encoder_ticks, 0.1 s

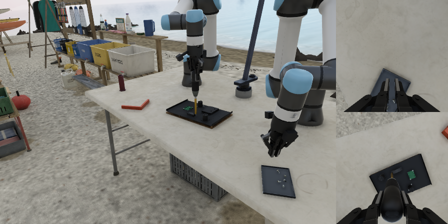R joints 36 14 89 103 90 51, 451 35 243, 0 0 -100, -26 -97 0, 36. L joints -32 12 118 122 83 29, 534 526 81, -4 -16 -99, -88 47 -4, 11. Camera 1263 898 590, -54 -73 -41, -79 61 -6
2463,2211,3061,3220,3073,2633,36,1684,2181,3388,3438,2996,2383,11

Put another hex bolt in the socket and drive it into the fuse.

2463,2212,3061,3221,3074,2633,21,1693,2193,3411,3545,3060,2382,11
